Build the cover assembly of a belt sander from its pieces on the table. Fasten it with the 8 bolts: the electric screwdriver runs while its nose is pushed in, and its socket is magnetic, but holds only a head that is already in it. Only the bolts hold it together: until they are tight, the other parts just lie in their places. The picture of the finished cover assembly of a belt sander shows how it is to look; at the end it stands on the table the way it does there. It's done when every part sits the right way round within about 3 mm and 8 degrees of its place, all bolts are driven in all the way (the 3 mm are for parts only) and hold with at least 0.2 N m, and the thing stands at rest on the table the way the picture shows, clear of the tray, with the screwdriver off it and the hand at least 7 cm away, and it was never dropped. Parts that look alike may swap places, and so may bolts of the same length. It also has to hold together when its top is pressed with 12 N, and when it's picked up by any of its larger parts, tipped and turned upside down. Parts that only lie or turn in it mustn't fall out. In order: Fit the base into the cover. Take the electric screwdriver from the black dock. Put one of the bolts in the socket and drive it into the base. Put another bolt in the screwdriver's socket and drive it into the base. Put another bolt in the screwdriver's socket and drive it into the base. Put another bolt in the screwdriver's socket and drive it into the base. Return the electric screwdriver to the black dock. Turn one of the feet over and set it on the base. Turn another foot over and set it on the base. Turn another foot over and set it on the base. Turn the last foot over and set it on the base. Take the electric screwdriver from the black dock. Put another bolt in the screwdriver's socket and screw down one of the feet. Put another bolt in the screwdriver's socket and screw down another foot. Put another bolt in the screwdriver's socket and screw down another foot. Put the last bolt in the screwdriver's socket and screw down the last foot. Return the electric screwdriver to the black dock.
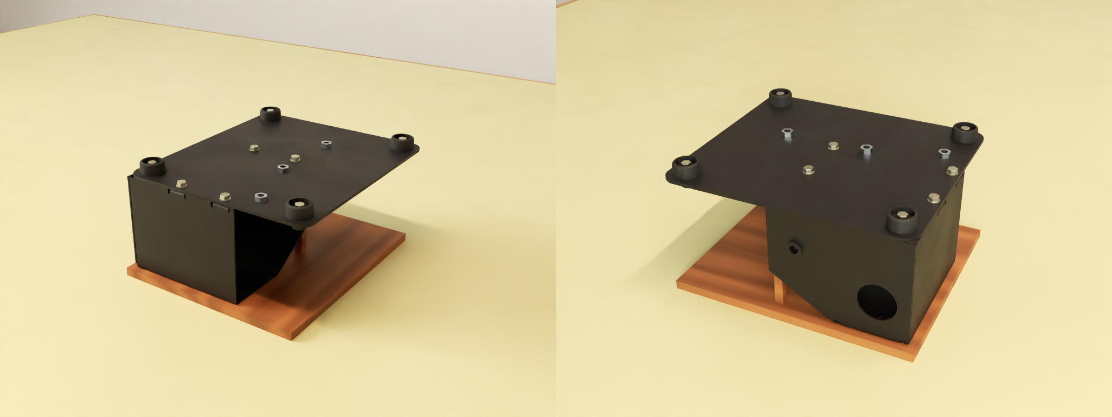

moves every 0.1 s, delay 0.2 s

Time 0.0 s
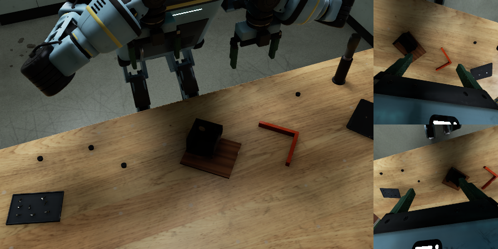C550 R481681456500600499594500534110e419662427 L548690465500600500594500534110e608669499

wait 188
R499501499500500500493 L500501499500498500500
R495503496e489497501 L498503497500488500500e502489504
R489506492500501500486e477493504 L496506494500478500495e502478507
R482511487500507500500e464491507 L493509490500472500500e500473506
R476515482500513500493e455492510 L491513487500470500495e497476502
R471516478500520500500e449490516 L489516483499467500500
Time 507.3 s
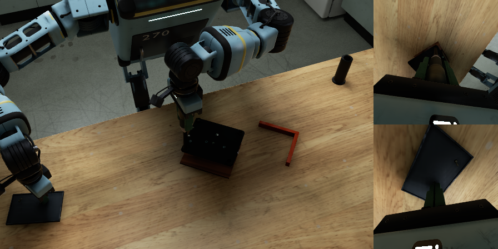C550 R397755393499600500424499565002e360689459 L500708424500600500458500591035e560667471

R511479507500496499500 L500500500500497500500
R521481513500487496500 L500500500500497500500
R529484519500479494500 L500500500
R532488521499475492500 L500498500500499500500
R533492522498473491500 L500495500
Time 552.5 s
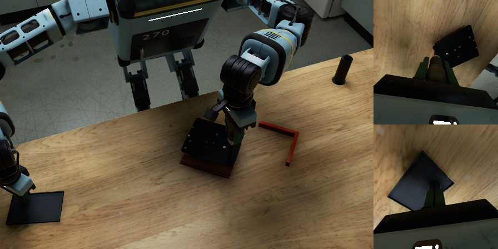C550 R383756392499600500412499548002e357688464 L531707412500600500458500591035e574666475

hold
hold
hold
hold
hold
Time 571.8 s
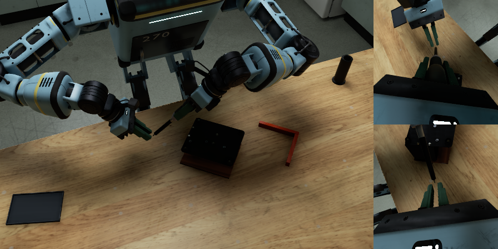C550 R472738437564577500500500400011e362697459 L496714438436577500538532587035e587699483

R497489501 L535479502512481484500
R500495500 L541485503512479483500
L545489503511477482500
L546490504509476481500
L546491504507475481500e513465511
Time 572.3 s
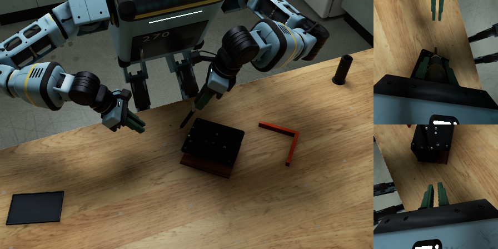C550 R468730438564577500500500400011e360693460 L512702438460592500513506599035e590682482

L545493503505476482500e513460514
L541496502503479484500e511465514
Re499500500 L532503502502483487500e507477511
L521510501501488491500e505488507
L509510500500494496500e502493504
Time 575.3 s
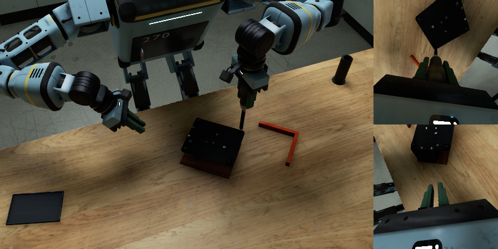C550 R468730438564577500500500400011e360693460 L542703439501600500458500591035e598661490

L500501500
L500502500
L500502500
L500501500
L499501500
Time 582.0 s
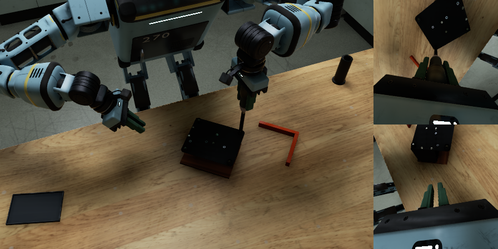C550 R468730438564577500500500400011e360693460 L542705439501600500458500591035e598662490

hold
hold
hold
hold
hold
hold
hold
L500500500
L500499500
L500498500
L500499500
L500501500
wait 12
L500499500
L501498501
L501499501
L500500500
hold
L500500500
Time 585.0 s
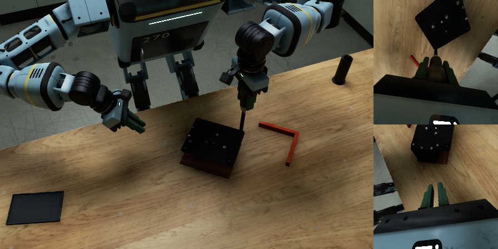C550 R468730438564577500500500400011e360693460 L542705439501600500458500591035e598662490

L500500500500500500500
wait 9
L500499500
L500498500
L500499500
L500500500
L500501500
hold
hold
hold
hold
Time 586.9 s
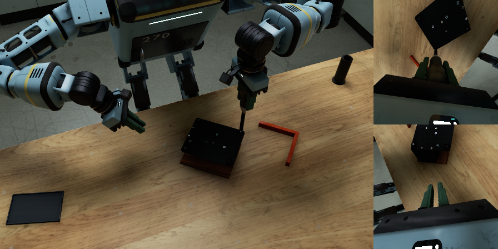C550 R468730438564577500500500400011e360693460 L542705439501600500458500591035e598662490

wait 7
L500500499
L499499499
L499498499
L499499499
L499501500
hold
hold
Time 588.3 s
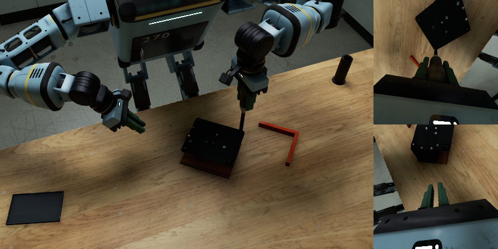C550 R468730438564577500500500400011e360693460 L542705438501600501458500591035e598662490

L500499500
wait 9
L500500500
hold
L501501500
L501502501
L500502501
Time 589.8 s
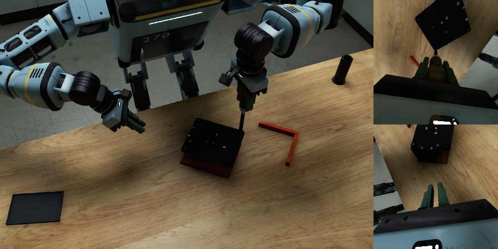C550 R468730438564577500500500400011e360693460 L542705438501600500458500591035e598662489

L500502500
L500502499
L500502499
L500499500
hold
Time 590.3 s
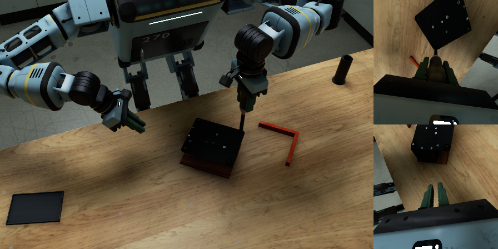C550 R468730438564577500500500400011e360693460 L542706439501600501458500591035e598663490

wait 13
L500502500
L500504500
L500506500
hold
L500505499
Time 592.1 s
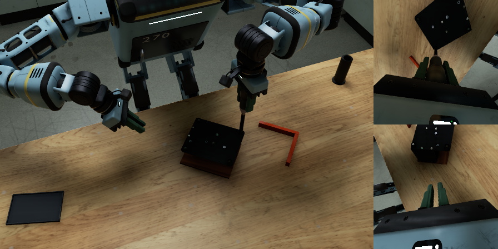C550 R468730438564577500500500400011e360693460 L542706439501600500458500591035e598663490

hold
hold
L500505500
hold
hold
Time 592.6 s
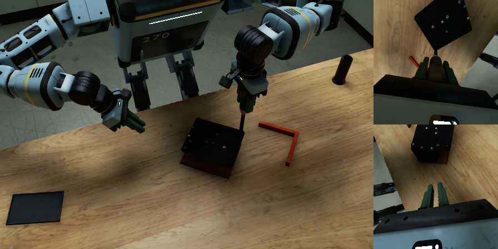C550 R468730438564577500500500400011e360693460 L542707439501600501458500591035e598664489

hold
L500505499
hold
hold
L500505500
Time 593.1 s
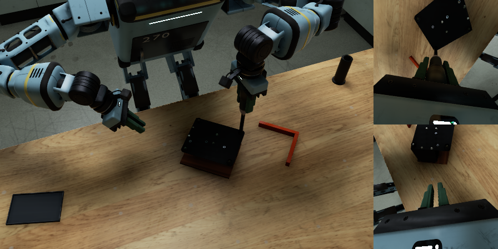C550 R468730438564577500500500400011e360693460 L542707439501600501458500591035e598664490

hold
hold
L500505499
hold
hold
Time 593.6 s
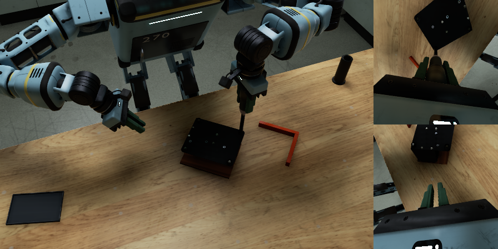C550 R468730438564577500500500400011e360693460 L542708439501600500458500591035e598664490

L500505500
hold
hold
hold
hold
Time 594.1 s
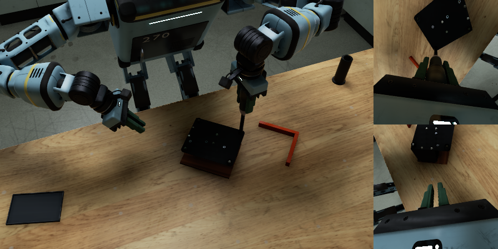C550 R468730438564577500500500400011e360693460 L542708439501600500458500591035e598664490

hold
L500505500
hold
L501505500
hold
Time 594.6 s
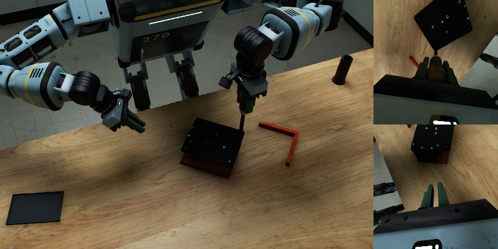C550 R468730438564577500500500400011e360693460 L542708439501600500458500591035e598664490

L500505500
L500506500
hold
hold
hold
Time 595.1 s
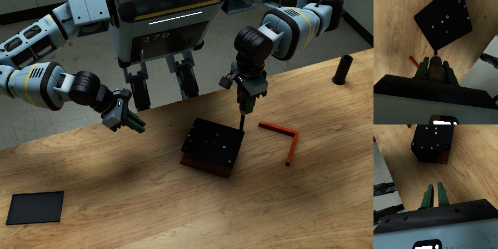C550 R468730438564577500500500400011e360693460 L542708439501600500458500591035e598664490

hold
hold
hold
hold
hold
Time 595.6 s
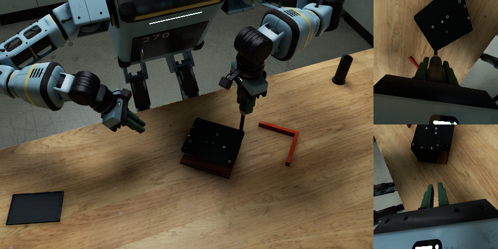C550 R468730438564577500500500400011e360693460 L542708439501600500458500591035e598664490

L500506500
hold
L500505500
hold
hold
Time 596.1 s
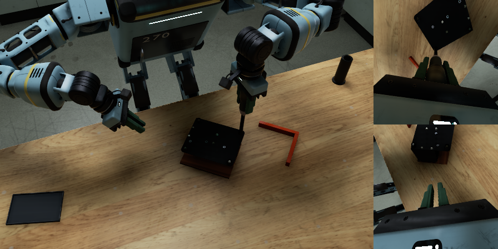C550 R468730438564577500500500400011e360693460 L542708439501600500458500591035e598664490

hold
hold
hold
hold
hold
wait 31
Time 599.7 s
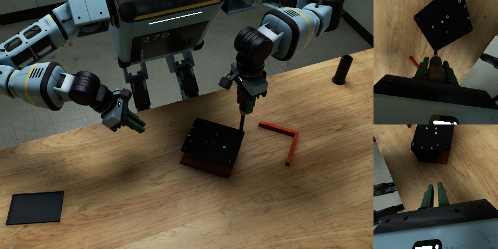C550 R468730438564577500500500400011e360693460 L542708439501600500458500591035e598664490

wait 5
L501503500
L501501500
L501500500500499500500
L501500500500497500500
L501500500500497500500
L501499500500497500500
L500498500
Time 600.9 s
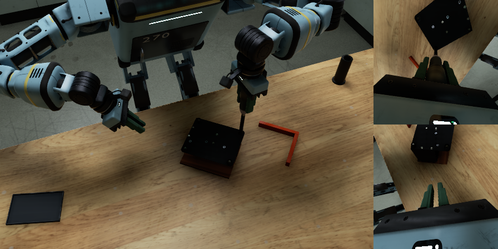C550 R468730438564577500500500400011e360693460 L542707439500600500456500590035e599664490

L500495500
L500491500500500499500
L502489502
L507494506
L515497512
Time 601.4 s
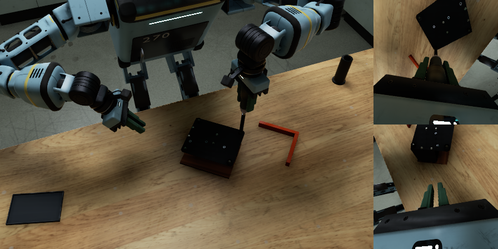C550 R468730437564577500500500400011e360693460 L542706439501600500454500589035e598663490

L524497519
L532496526
L537496530501501500500
L540496531
L540496532e526501542
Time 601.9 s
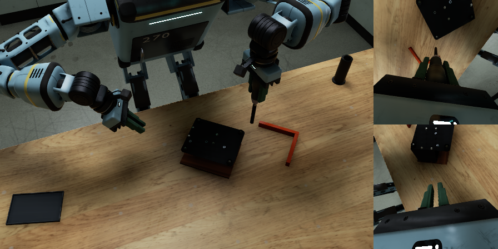C550 R468730437564577500500500400011e360693460 L552703447501600500454501589035e607663499

Re500500500 L540495533
L539495533500501500500e520503545
Re500504499 L539496533
L540492531e513502547
L541497533501501500500
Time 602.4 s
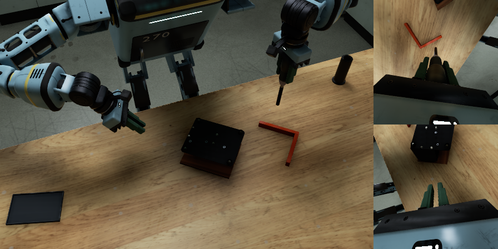C550 R468730438564577500500500400011e360693460 L575702464501600501455500590035e621666522

L539493533
L539495533
L539496532e502505543
L540496532501501499500
L539496532
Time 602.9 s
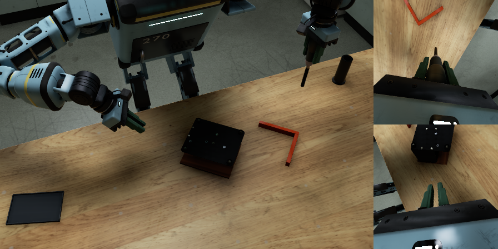C550 R468729438564577500500500400011e360694460 L597699481500600500457500590035e627670548

L539497532
L539495531500501500500
L536495529
L524497520
L513498511
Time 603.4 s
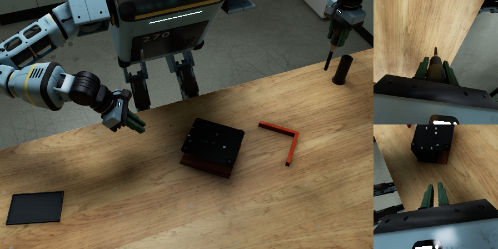C550 R468730438564577500500500400011e360693460 L619697498501600501458500591035e626673569

L509498507
L509499507
L510499508
L510498508
L510498508
